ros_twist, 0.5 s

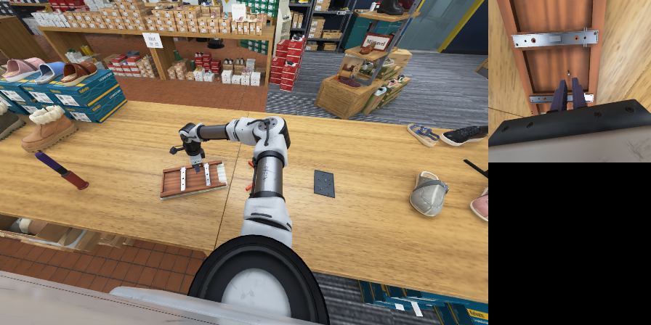R 708 324 56, -5 7 -100, 84 54 0, 11. Base. Head 9 50. Camera 246 12 705, 64 10 -77, 16 -99 0

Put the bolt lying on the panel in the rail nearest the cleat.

twist: {linear: {x: -0.001, y: 0.001, z: -0.045}, angular: {x: 0.00, y: 0.00, z: 0.02}}
gripper: {position: 0.011}
cmd_vel: {linear: {x: 0.000, y: 0.000}, angular: {z: 0.000}}
head: {pan: 0.00, tilt: 0.00}
